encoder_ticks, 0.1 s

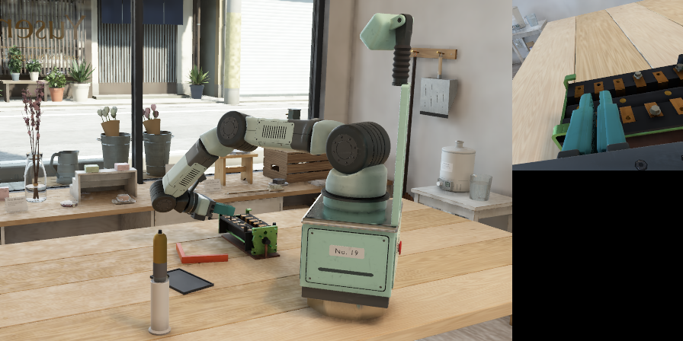R joints 26 85 16 54 -71 103 -32, 417 -373 101, -72 -64 -28, -66 75 -1, 8. Camera -153 1513 623, 25 -95 -20, -97 -26 3
2349,3016,2230,2665,1235,3224,1686,8

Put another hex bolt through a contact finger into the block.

2348,3021,2228,2662,1235,3222,1687,6
